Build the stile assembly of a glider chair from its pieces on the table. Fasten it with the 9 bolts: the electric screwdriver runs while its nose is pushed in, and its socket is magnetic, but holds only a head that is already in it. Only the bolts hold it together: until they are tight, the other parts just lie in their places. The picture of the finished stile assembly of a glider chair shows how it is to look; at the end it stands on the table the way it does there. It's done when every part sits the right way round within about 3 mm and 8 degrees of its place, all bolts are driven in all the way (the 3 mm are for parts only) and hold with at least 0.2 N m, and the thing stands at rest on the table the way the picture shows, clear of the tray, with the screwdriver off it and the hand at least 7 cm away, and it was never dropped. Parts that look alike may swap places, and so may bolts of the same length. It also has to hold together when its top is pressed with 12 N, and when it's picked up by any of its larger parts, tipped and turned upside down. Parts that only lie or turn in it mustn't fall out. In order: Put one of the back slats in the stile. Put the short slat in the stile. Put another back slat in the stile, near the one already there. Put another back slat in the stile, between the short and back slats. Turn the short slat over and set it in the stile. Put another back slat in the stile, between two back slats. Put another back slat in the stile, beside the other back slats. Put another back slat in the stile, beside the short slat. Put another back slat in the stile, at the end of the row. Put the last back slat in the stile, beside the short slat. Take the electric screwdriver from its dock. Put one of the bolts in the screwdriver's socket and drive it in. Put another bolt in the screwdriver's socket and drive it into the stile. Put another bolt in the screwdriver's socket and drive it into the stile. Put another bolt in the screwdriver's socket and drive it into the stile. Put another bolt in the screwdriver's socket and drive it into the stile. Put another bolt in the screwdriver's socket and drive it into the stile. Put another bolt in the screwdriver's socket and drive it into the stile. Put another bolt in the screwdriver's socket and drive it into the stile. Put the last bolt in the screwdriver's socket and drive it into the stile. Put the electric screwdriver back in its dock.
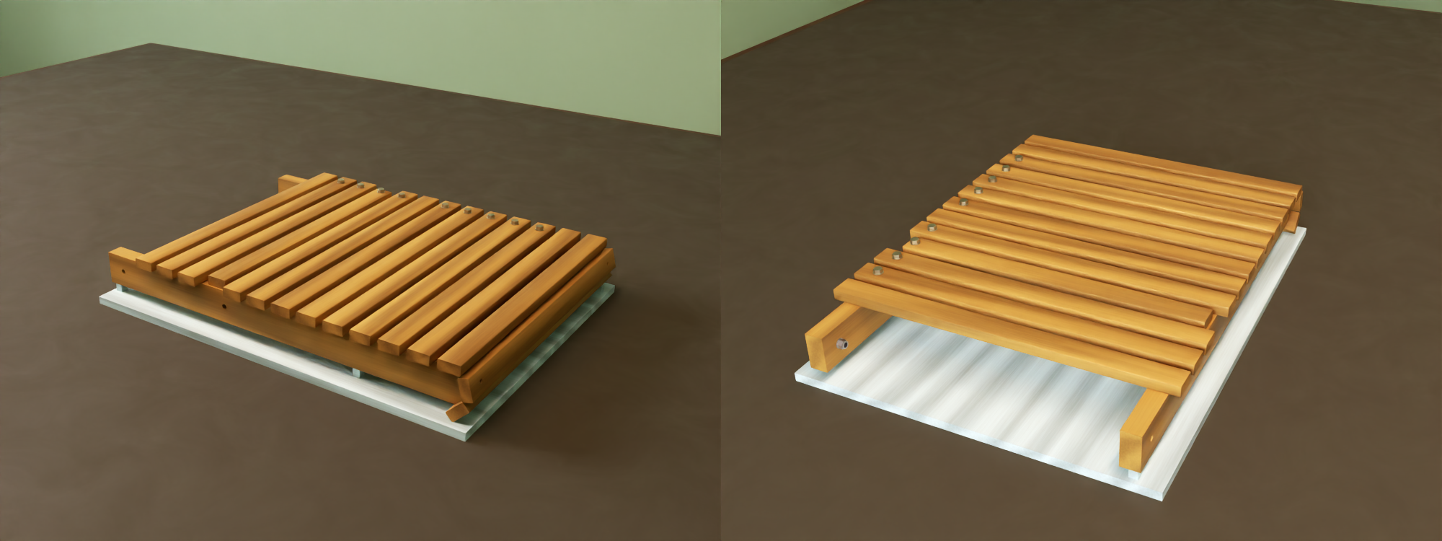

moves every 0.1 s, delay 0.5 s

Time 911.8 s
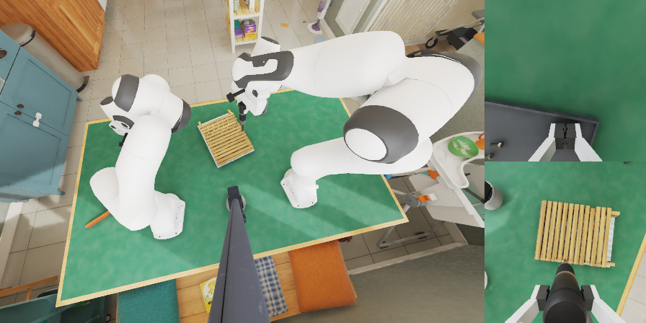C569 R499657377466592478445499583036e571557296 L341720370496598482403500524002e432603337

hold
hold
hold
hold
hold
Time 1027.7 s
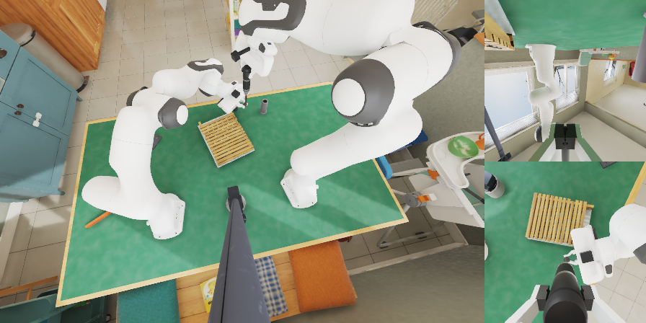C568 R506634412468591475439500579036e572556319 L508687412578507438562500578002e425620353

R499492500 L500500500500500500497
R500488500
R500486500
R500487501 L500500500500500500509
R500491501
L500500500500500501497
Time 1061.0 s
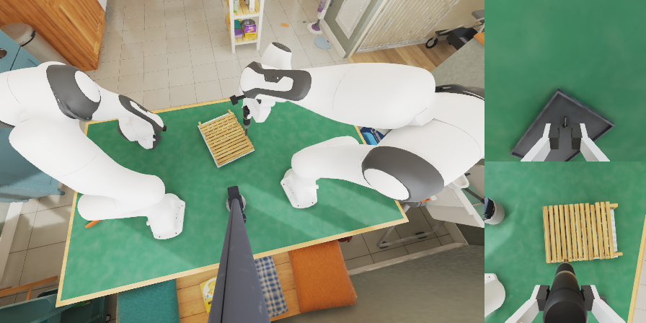C569 R504653369463592485461499592036e578561280 L365718373500600500518500402013e386572317

L500501500500500500504
hold
hold
hold
hold
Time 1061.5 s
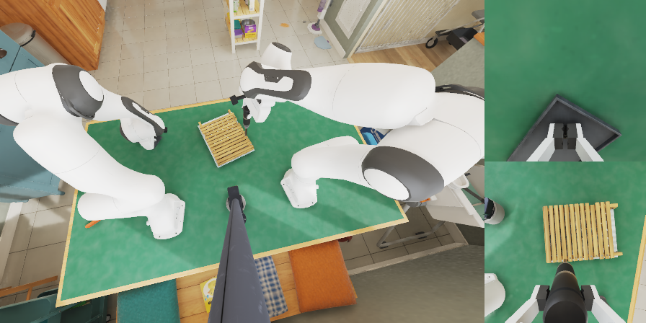C569 R504653369463592485461499592036e578561280 L365720373500600500517500402005e385574319

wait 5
L500500500500500500497
hold
hold
hold
hold
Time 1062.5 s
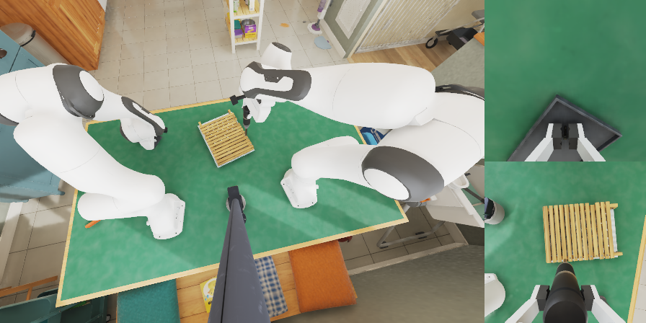C569 R504653369463592485461499592036e578561280 L365720372500600499517500402007e385574319

hold
hold
hold
hold
hold
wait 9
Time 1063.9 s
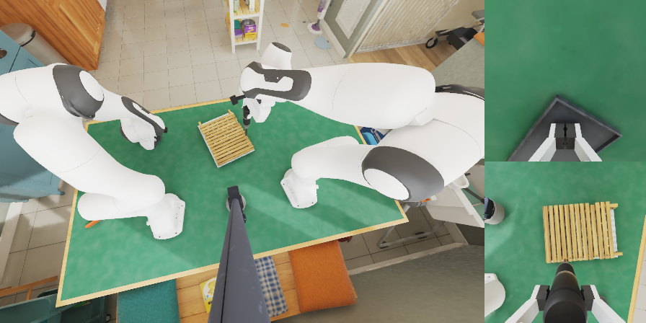C569 R504653369463592485461499592036e578561280 L365720372500600499517499402002e385574319

hold
hold
hold
hold
hold
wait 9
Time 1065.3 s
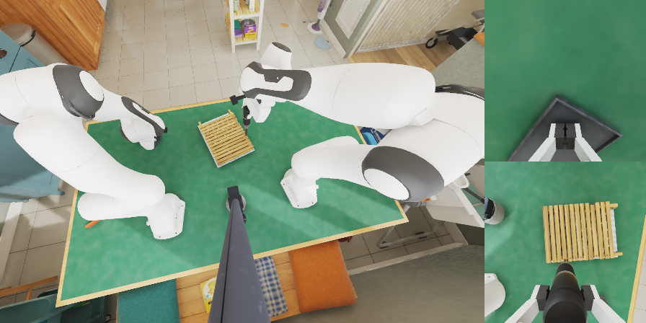C569 R504653369463592485461499592036e578561280 L365720372500600499517499402002e385574319

hold
hold
hold
hold
hold
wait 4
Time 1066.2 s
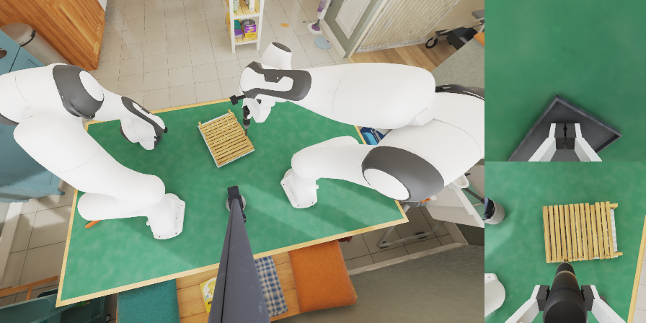C569 R504653369463592485461499592036e578561280 L365720372500600499517500402002e385574319

hold
hold
hold
hold
hold
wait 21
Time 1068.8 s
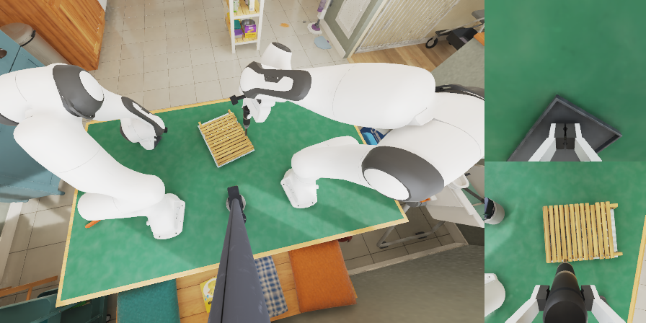C569 R504653369463592485461499592036e578561280 L365720372500600499517500402002e385574319

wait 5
R500499500
R500502500
R500506500
R500507499
R500505499
R500503500
R500502500
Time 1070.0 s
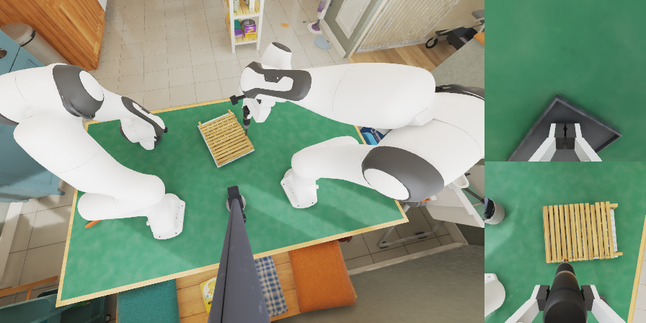C569 R504653369463592485461499592036e578561281 L365720372500600499517500402002e385574319

R500501500
R500501500
R500501500
R500502500
R500503500
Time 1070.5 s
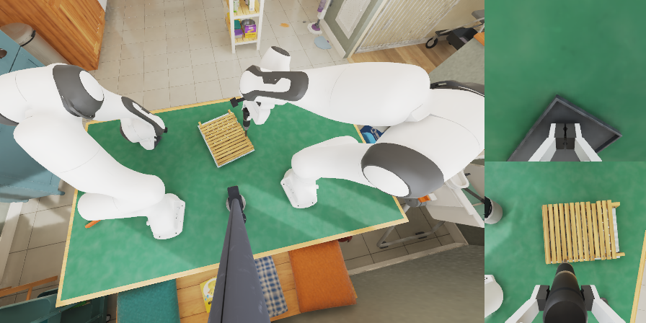C569 R504657368463592485461499592036e578560282 L365720372500600499517499402002e385574319

R500504499
hold
hold
R500501500
hold
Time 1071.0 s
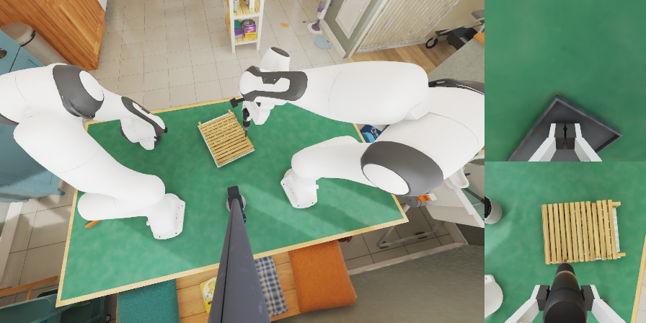C569 R503657368463592485461500592036e577560283 L365720372500600499517500402002e385574319

hold
hold
hold
hold
hold
hold
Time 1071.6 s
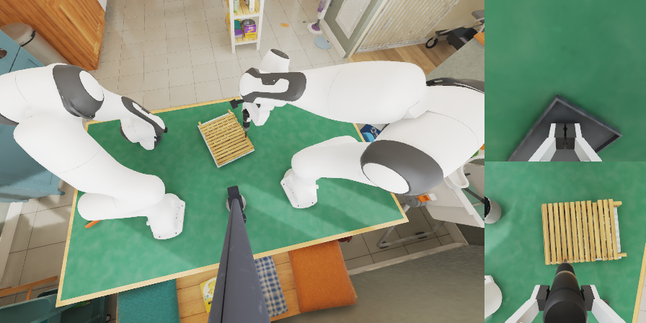C569 R503658368463592485461499592036e577560283 L365720372500600499517499402002e385574319

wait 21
R501500500
R501501500
hold
R500500500
R500500500
hold
hold
hold
hold
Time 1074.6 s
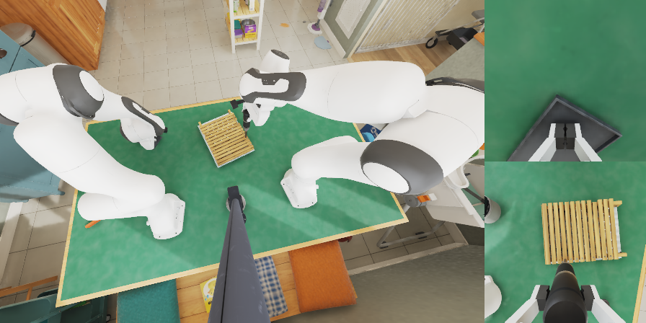C569 R504659368463592485461499592036e577560283 L365720372500600499517499402002e385574319

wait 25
R500501500
R500502500
R500503500
R500503500
R500503500
hold
R500503500
hold
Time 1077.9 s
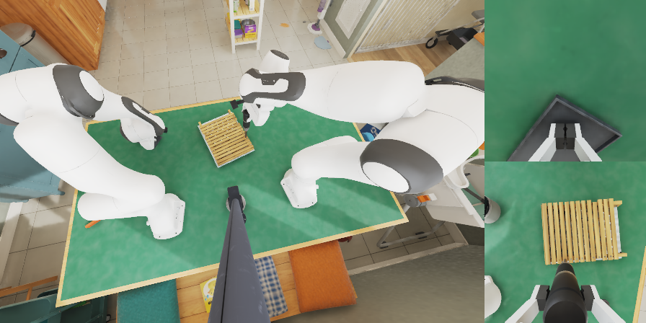C569 R504659368463592485461499592036e577560284 L365720372500600499517500402002e385574319

hold
R500503500
hold
hold
R500503499
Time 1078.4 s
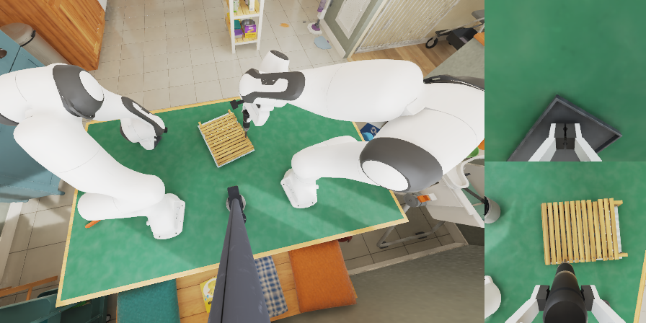C569 R503660368463592485461500592036e577560284 L365720372500600499517500402002e385574319

hold
hold
hold
hold
R501503500
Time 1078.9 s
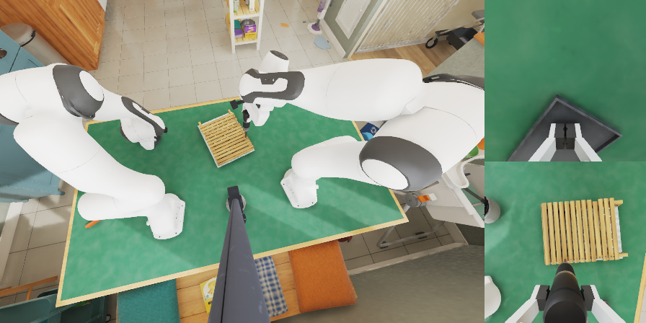C569 R503660369463592485461500592036e577560285 L365720372500600499517500402002e385574319

hold
hold
hold
hold
hold
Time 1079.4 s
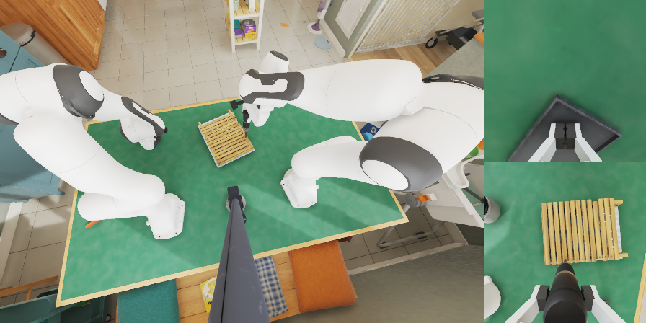C569 R503660368463592485461500592036e577560285 L365720372500600499517500402002e385574319

hold
hold
hold
R500503499
hold
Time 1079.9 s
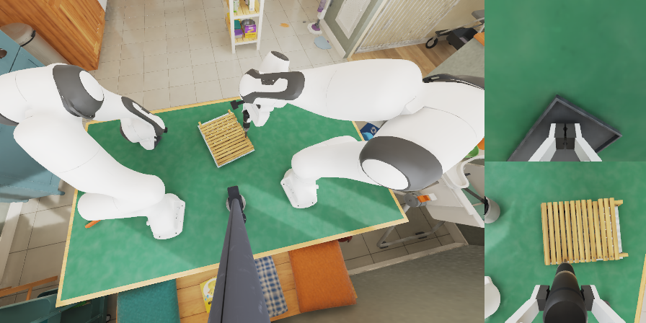C569 R504660368463592485461500592036e577560285 L365720372500600499517500402002e385574319

R500503500
R500503500
R500503500
hold
hold
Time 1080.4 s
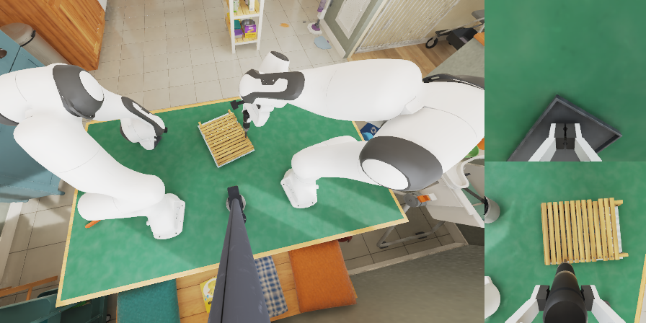C569 R504660368463592485461499592036e577560285 L365720372500600499517500402002e385574319

R500503500
hold
hold
hold
R500503500
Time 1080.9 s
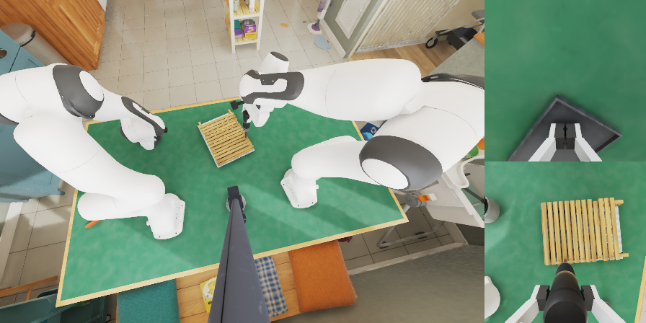C569 R504661368463592485461499592036e577560285 L365720372500600499517500402002e385574319

hold
hold
R500503500
hold
hold
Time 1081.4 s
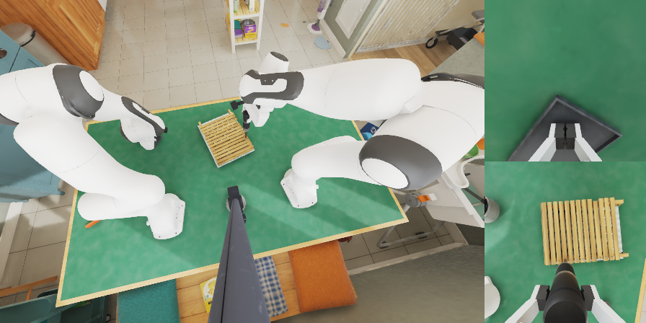C569 R504661368463592485461500592036e576560285 L365720372500600499517500402002e385574319

hold
hold
hold
hold
R500504499
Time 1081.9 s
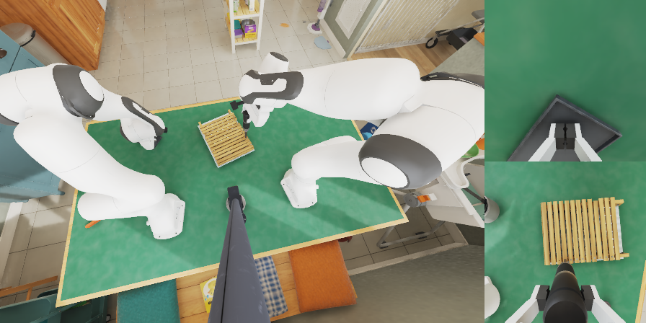C569 R503661369463592485461500592036e576559286 L365720372500600499517500402002e385574319

hold
hold
R501503500
R501502500
R500500500
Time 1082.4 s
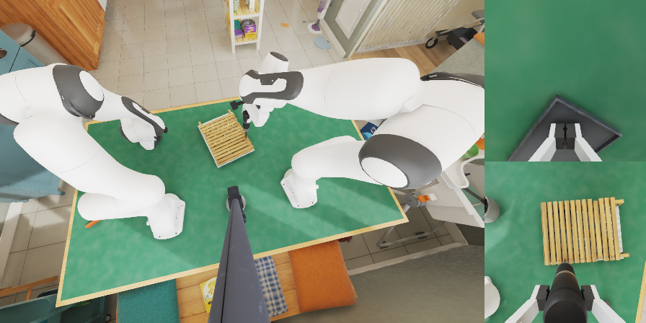C569 R503661369463592485461500592036e576559286 L365720372500600499517500402002e385574319

R500498500
R500497500
hold
hold
R500501500
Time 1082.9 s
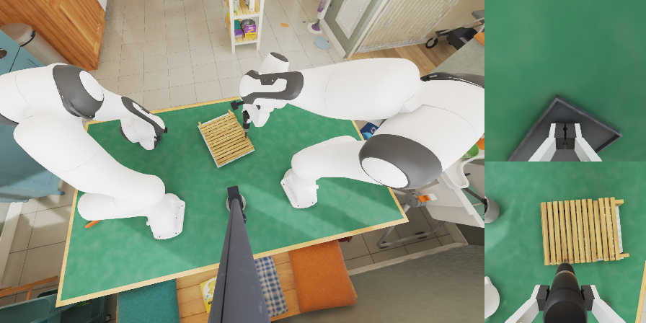C569 R504661369463592485461500592036e577560285 L365720372500600499517500402002e385574319

R500503500
R500506500
R500506500
R500505500
hold
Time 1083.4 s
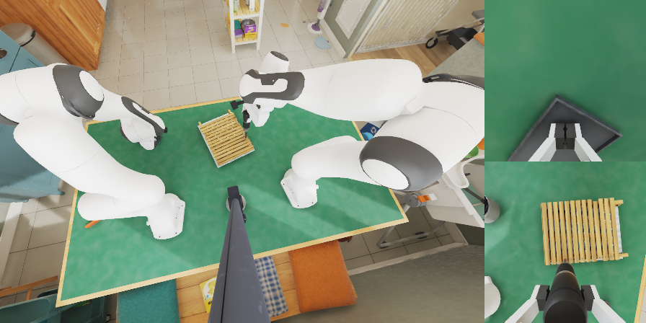C569 R504660368463592485461500592036e577560285 L365720372500600499517500402002e385574319

R501503500500500500500
R501501500500498500500
R500498499500497500500
R500497499501497500500
hold
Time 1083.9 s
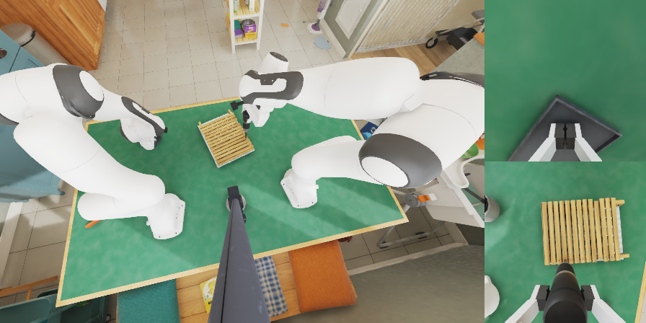C569 R503661369463592485461500592036e576559286 L365720372500600499517500402002e385574319

R500499500500499500500
hold
hold
hold
hold
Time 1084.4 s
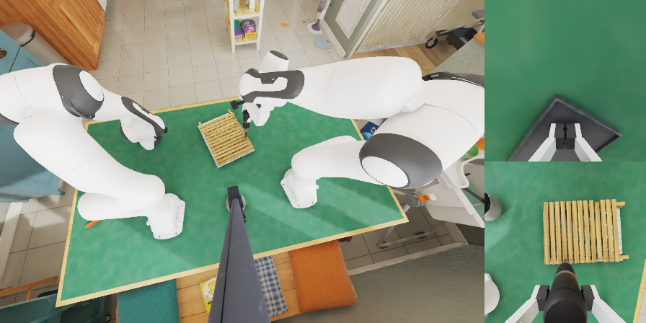C569 R504660368464592484458499591036e577559286 L365720372500600499517500402002e385574319

hold
hold
hold
hold
hold
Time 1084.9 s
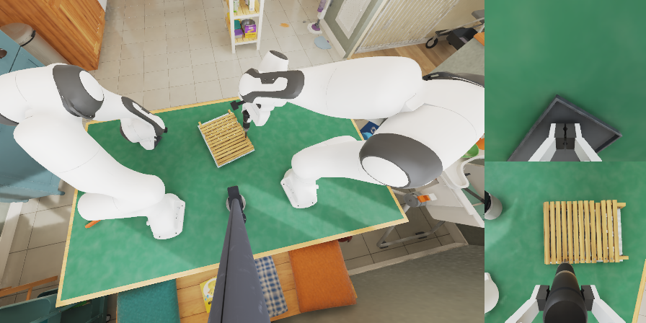C569 R504660368464592483457499590036e577559286 L365720372500600499517499402002e385574319

hold
hold
hold
hold
hold
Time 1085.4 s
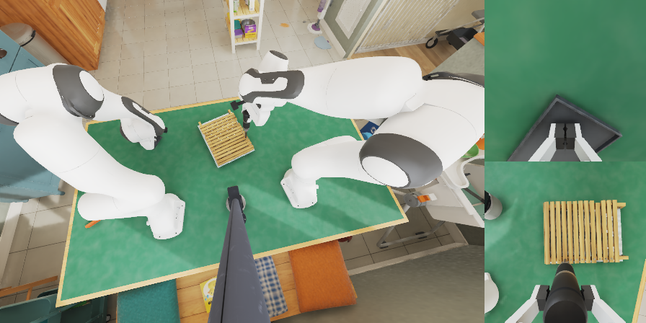C569 R504660368464592483457500590036e577559286 L365720372500600499517500402002e385574319

hold
hold
hold
hold
hold
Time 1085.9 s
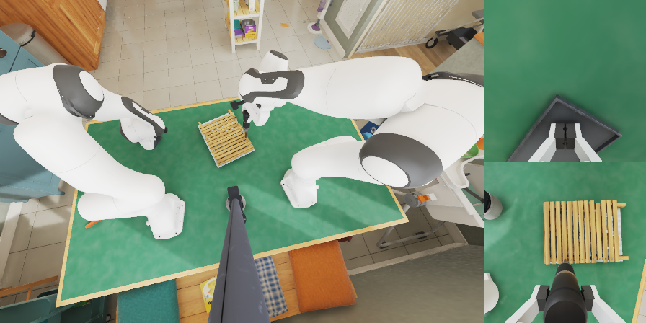C569 R504660368464592483457500590036e577559286 L365720372500600499517500402002e385574319

hold
hold
hold
hold
hold
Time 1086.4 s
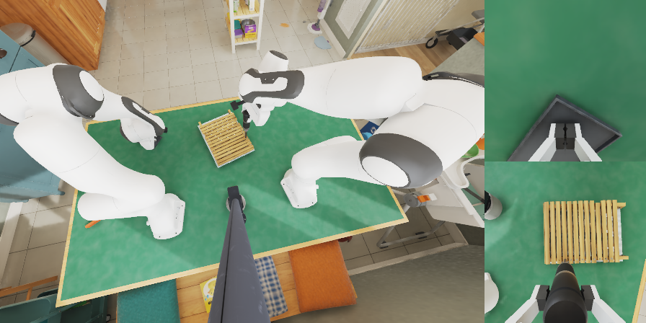C569 R504660368464592483457500590036e577559286 L365720372500600499517500402002e385574319

hold
hold
hold
hold
hold
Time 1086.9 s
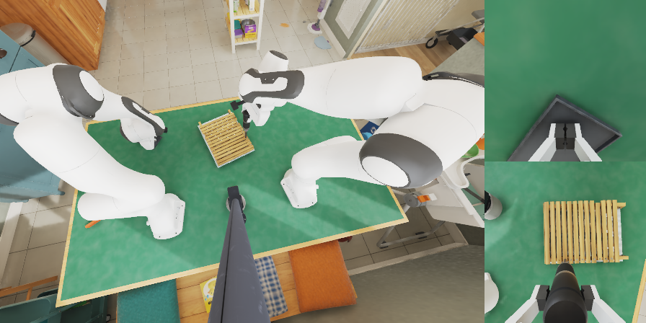C569 R504660368464592483457500590036e577559286 L365720372500600499517500402002e385574319

hold
R500497500
R500496500
R500495500
hold
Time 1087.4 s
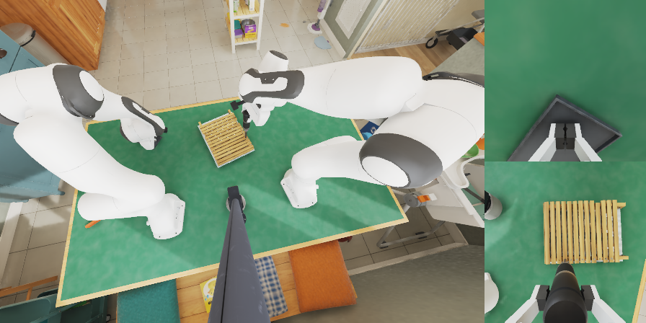C569 R504660368464592483457500590036e577559286 L365720372500600499517500402002e385574319

R500497501
hold
hold
hold
hold
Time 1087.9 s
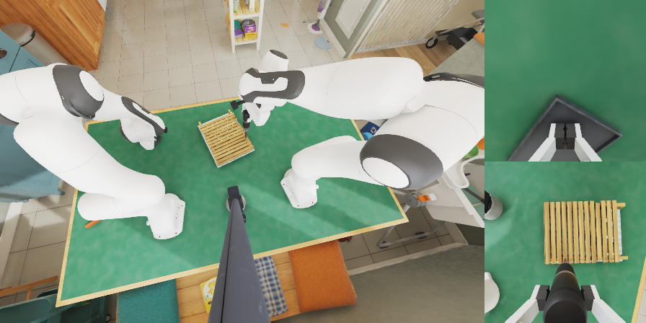C569 R504659368464592483457500590036e577560285 L365720372500600499517500402002e385574319

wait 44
L500496500
L500489500
L501482501500499500500
L504479501499498499500
L510480502498495498500
L518485504496492496500
L525490506494489495500
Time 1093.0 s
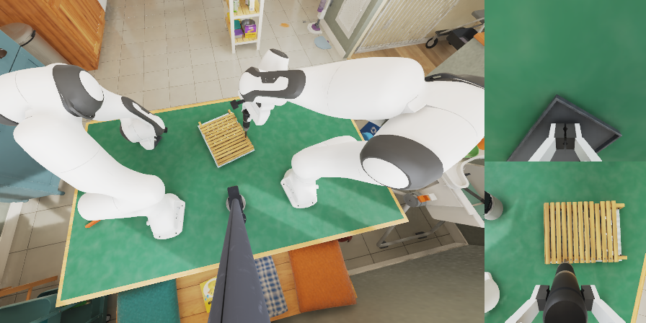C569 R503659368464592483457500590036e577560285 L365719372500600499517499402002e386572317

L530493508492486494500
L534494508491484493500
L536495508491484493500
L536495508491484493500
L536494508491485494500
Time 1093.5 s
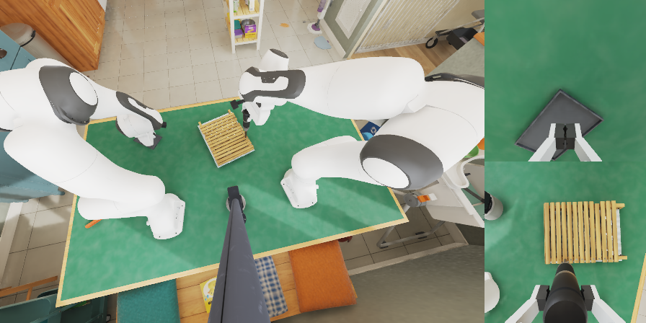C569 R503659368464592483457500590036e577560285 L371710374504600496526495404002e390567311

L534493509490485494500
L535493510490485494500
L535494510489485495500
L535494510488485496500
L535494509488486496500
